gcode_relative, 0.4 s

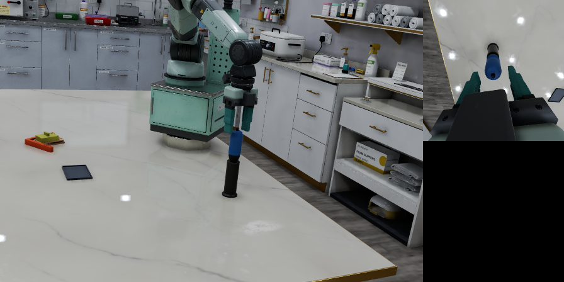R 406 325 217, 0 0 -100, 87 -50 0, 58. Camera 1778 732 598, -90 -32 -29, -36 93 10

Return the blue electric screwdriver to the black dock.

G91 G1 X1.4 Y-0.3 Z24.3
